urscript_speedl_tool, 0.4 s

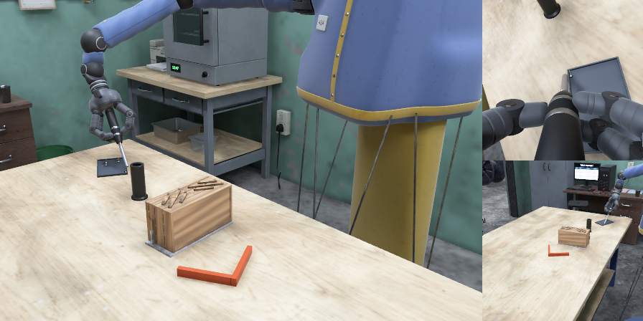R -410 493 1469, 40 75 -52, -91 40 -12, 16, tips 0 -24 159, 15 18 158, -15 11 160. Base. Camera 593, 0 37 93, 100 0 0

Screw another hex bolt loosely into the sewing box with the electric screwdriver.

speedl(in_tool([-0.064, 0.035, 0.003, 0.36, 0.51, 0.19]), a=5)
rq_move(253)
set_thumb([0.000, 0.000, 0.000])
set_index([0.000, 0.000, 0.000])
set_middle([0.000, 0.000, 0.000])
set_base([0.000, 0.000, 0.000])
